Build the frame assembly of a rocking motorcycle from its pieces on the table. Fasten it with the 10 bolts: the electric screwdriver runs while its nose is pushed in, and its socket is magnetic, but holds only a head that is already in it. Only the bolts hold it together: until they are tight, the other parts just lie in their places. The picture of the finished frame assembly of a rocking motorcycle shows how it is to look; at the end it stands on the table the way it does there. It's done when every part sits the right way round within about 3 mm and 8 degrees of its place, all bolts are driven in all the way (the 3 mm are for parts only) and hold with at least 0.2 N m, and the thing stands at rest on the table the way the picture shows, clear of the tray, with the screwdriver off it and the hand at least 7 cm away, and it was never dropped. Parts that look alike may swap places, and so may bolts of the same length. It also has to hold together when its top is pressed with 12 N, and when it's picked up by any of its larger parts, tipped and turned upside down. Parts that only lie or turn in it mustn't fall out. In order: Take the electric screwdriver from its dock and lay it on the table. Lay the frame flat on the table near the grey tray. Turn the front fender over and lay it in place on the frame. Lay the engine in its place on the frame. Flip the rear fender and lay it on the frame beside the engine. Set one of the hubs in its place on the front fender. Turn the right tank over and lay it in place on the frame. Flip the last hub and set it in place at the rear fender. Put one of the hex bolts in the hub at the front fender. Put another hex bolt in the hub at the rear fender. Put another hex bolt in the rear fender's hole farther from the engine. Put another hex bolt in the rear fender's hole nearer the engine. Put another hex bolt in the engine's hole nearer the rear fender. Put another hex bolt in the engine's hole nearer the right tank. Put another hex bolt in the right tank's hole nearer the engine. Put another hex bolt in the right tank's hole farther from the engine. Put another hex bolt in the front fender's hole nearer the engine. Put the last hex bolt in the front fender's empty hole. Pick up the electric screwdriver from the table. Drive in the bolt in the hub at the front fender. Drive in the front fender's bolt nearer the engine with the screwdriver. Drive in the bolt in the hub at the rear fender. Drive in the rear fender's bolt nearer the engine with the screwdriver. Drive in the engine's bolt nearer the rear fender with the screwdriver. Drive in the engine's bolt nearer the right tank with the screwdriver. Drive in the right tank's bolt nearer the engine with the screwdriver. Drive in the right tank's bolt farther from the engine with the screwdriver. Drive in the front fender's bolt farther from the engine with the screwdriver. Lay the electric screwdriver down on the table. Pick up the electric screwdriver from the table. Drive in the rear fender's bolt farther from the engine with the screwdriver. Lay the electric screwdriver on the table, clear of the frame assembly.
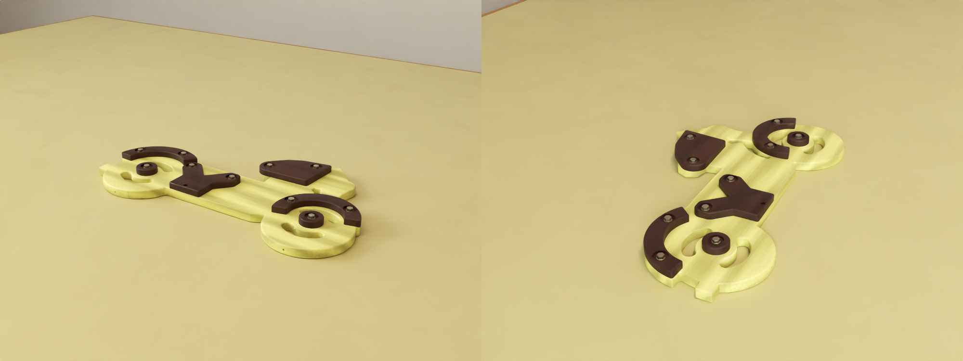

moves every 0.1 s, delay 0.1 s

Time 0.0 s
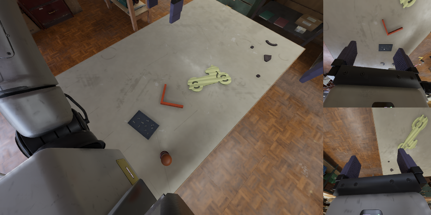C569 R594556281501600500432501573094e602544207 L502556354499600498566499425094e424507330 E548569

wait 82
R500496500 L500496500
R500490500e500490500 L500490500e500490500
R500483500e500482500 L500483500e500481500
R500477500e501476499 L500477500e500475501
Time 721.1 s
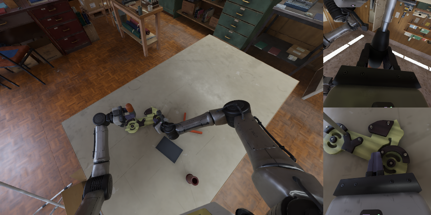C562 R490680320443560556570500571000e587613300 L461646319596495528472500596035e431652227 E484562

L500505498
hold
hold
hold
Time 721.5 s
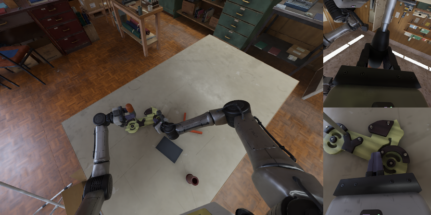C562 R490680320443560556570500571000e587613300 L461646320596495528472500596035e431652227 E484562

hold
hold
hold
hold
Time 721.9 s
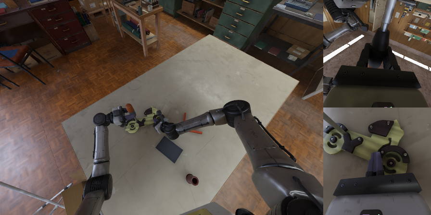C562 R490680320443560556570500571000e587613300 L461646319596495528472500596035e431652227 E484562

L501504497
hold
L500504498
L500503498
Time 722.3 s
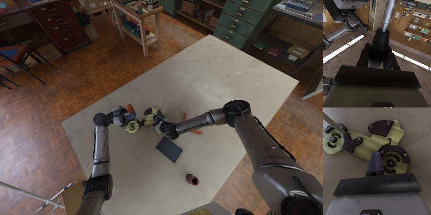C562 R490680320443560556570500571000e587613300 L461646319596495528472499596035e431652226 E484562

hold
hold
hold
hold
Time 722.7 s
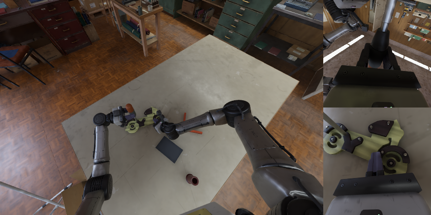C562 R490680320443560556570500571000e587613300 L461646319596495528472500596035e431652227 E484562

hold
hold
hold
hold
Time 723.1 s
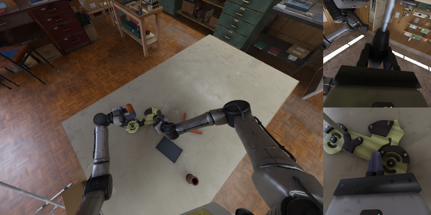C562 R490680320443560556570500571000e587613300 L461646319596495528472500596035e431652227 E484562

hold
hold
hold
hold
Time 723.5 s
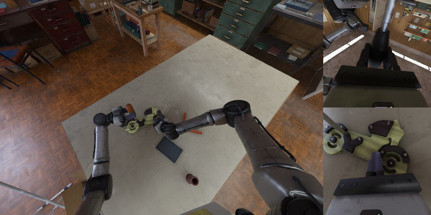C562 R490680320443560556570500571000e587613300 L461646319596495528472500596035e431652227 E484562

L501503497
L501502497
L501500496
L502500497
L502501499
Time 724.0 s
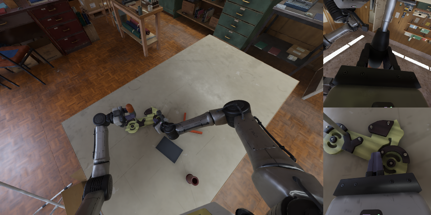C562 R490680320443560556570500571000e587613300 L461646319596495528472499596035e431652226 E484562

L501501500
L500501500
L499501499
L498501499
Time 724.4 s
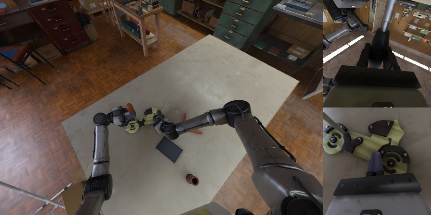C562 R490680320443560556570500571000e587613300 L461646320596496528472500596035e431652227 E484562

L498501498
L498501497
L499501496
L500501496
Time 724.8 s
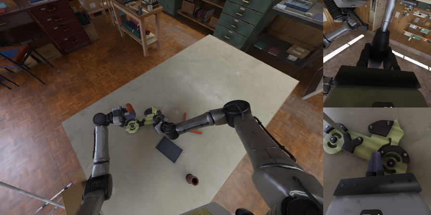C562 R490680320443560556570500571000e587613300 L460646319596494528472500596035e431652227 E484562

L502501497
L502501497
L502501498
L502501499
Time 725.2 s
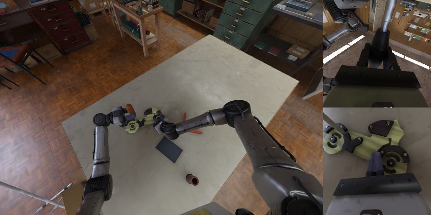C562 R490680320443560556570500571000e587613300 L461646319596495528472499596035e431652226 E484562

L501501500
L500501500
L500502499
L500503498
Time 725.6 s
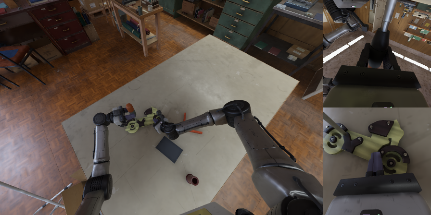C562 R490680320443560556570500571000e587613300 L461646320596496528472500596035e431652227 E484562

L500504497
L500504498
hold
hold
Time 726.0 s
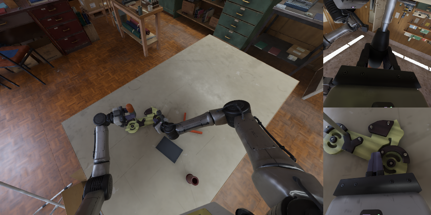C562 R490680320443560556570500571000e587613300 L461647319596495528472500596035e431652227 E484562

hold
hold
hold
hold
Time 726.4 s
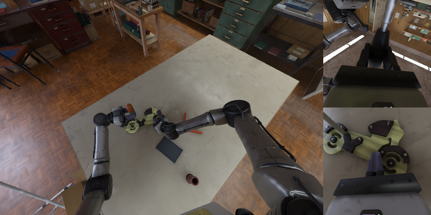C562 R490680320443560556570500571000e587613300 L461647320596495528472500596035e431652227 E484562

hold
hold
hold
L500503498
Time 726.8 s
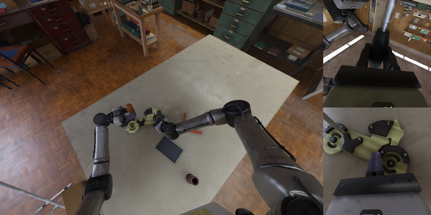C562 R490680320443560556570500571000e587613300 L461647320596495528472500596035e431652227 E484562

hold
hold
hold
hold
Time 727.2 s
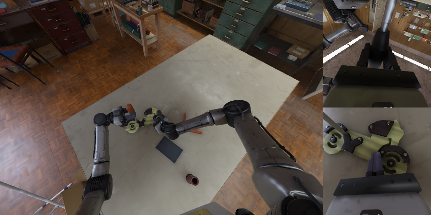C562 R490680320443560556570500571000e587613300 L461647320596495528472500596035e431652227 E484562

hold
hold
hold
hold
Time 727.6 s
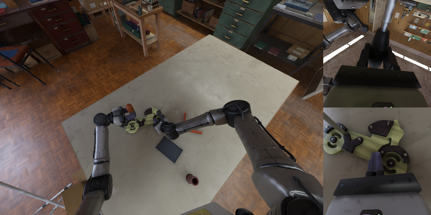C562 R490680320443560556570500571000e587613300 L461647319596495528472500596035e431652227 E484562

hold
L501503498
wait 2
L500503497
hold
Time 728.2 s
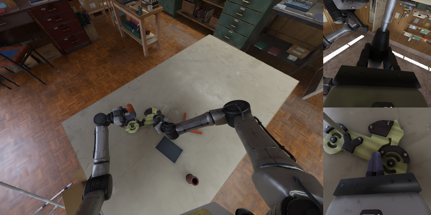C562 R490680320443560556570500571000e587613300 L461647320596495528472500596035e431652227 E484562

hold
hold
hold
L500503498
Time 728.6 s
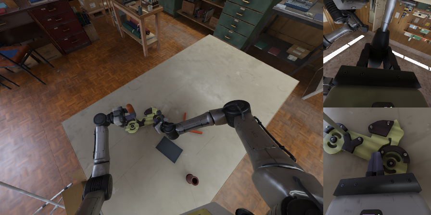C562 R490680320443560556570500571000e587613300 L461647319596495528472499596035e431652226 E484562

hold
L500503498
hold
hold
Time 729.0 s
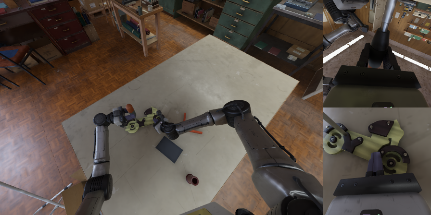C562 R490680320443560556570500571000e587613300 L461647319596495528472500596035e431652226 E484562

hold
L501503497
hold
L501504498
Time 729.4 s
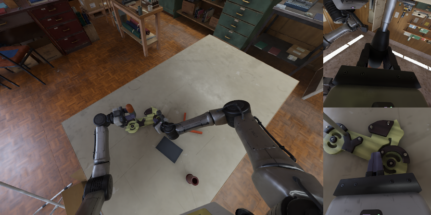C562 R490680320443560556570500571000e587613300 L461647319596495529471499596035e431652226 E484562

hold
hold
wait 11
L501502498
L500499498
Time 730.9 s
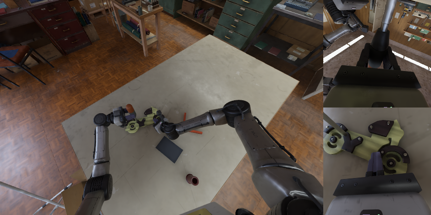C562 R490680320443560556570500571000e587613300 L461647319596495528472500596035e431652226 E484562

L500494499
L500489499
L503483500e503499503
L513486503
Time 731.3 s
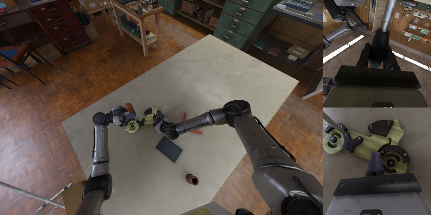C562 R490680320443560556570500571000e587613300 L461644320596496528472500596035e430652227 E484562

L524491506
L529497506
L526502505
L516506502
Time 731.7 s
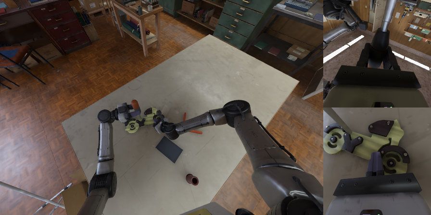C562 R490680320443560556570500571000e587613300 L471641322596496528472500596035e435652229 E484562

L506507500
L501506499
hold
hold
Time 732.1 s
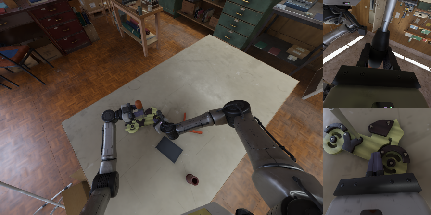C562 R490680320443560556570500571000e587613300 L473643323596496528472500596035e438652230 E484562

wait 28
L499501498
L498504499
L498505499
L499504499
L500503499
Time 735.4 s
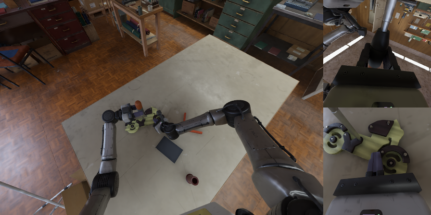C562 R490680320443560556570500571000e587613300 L473645323596495528472500596035e437652230 E484562

hold
L501503498
L501503497
L501503496
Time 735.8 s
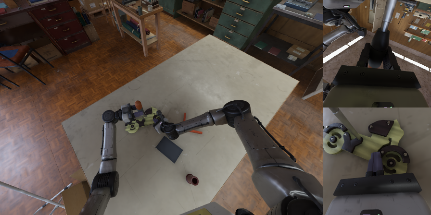C562 R490680320443560556570500571000e587613300 L473645323596495528472500596035e438652230 E484562

hold
L500504496
L501505496
L501506496
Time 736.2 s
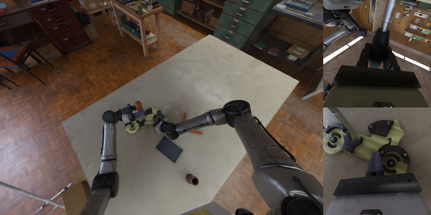C562 R490680320443560556570500571000e587613300 L473645323596495528472499596035e438652229 E484562

L502505497
L501504498
hold
L500503498
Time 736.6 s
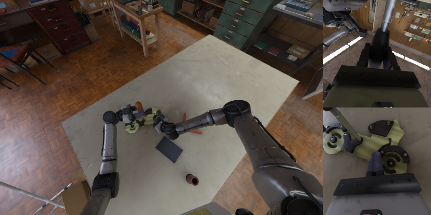C562 R490680320443560556570500571000e587613300 L473646323596495528472499596035e438652229 E484562

L499503498
hold
L500503497
hold
L500504497
L500505497
L500506497
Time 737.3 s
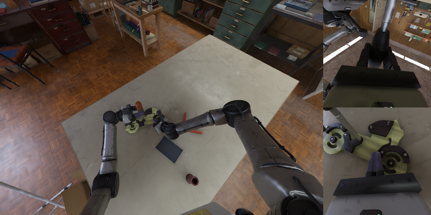C562 R490680320443560556570500571000e587613300 L473646323596495528472499596035e438652229 E484562

hold
hold
hold
hold
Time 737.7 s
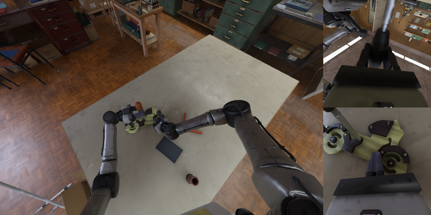C562 R490680320443560556570500571000e587613300 L473646323596495528472499596035e438652229 E484562

hold
hold
hold
hold
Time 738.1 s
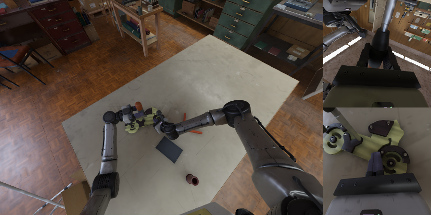C562 R490680320443560556570500571000e587613300 L473646323596495528472500596035e438652229 E484562

hold
L500505498
hold
hold
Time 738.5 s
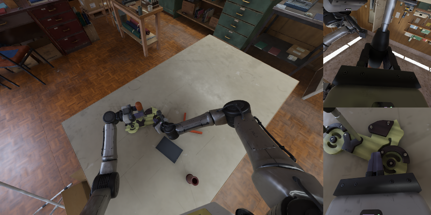C562 R490680320443560556570500571000e587613300 L473647323596495528472500596035e438652229 E484562

L500504497
hold
hold
hold
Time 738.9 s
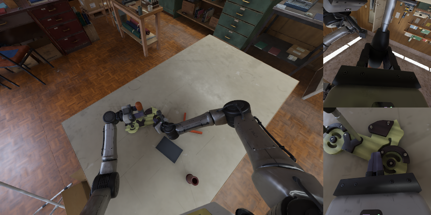C562 R490680320443560556570500571000e587613300 L473647323596495528472500596035e438652229 E484562

hold
hold
hold
hold
